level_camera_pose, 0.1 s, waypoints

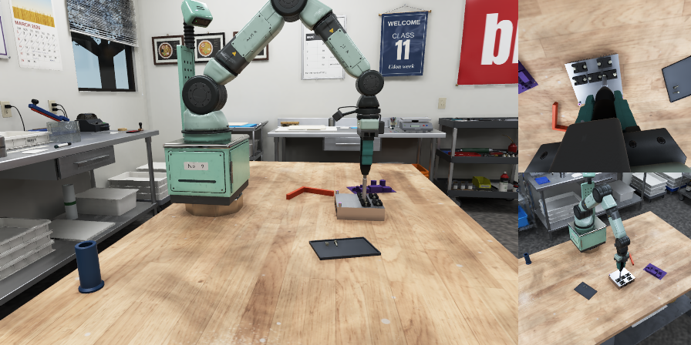R 319 194 1018, 0 100 0, -16 0 -99, 33. Camera 372, 0 22 98, 100 2 0
R580548504500600500484500401033

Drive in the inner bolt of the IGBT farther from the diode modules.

R580549504500600500483500401000
